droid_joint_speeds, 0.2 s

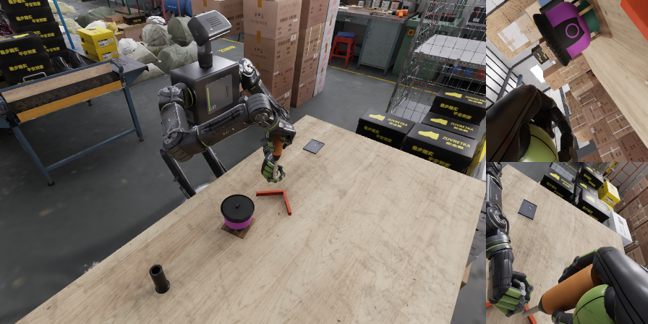R joints 87 35 -55 79 102 -90 -30, 524 -133 326, -3 2 -100, 23 97 2, 28, tips 14 26 124, 24 70 125, 6 68 125, -10 43 56, -22 42 51. L joints 39 19 -65 101 -8 -25 -35, 534 -98 142, 97 -19 -14, 19 98 -2, 0, tips 18 -41 106, 19 -51 107, 6 -44 65, -10 -42 58, -21 -41 53. Torso joints 379. Base. Camera 939 -778 884, -51 57 -64, 75 66 -1

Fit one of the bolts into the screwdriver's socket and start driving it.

[-0.12, 0.49, 0.17, 0.22, 0.12, -0.19, -0.18, 0.87, 0.000, 0.000, 0.000, 0.000, 0.000, 0.000, 0.000, 0.000, 0.000, 0.000, 0.000, 0.000, 0.000, 0.000, 0.000, 0.00, 0.00, 0.00, 0.00, 0.00, 0.00, 0.00, 1.00, 0.000, 0.000, 0.000, 0.000, 0.000, 0.000, 0.000, 0.000, 0.000, 0.000, 0.000, 0.000, 0.000, 0.000, 0.000, 0.000, 0.000, 0.000, 0.00]
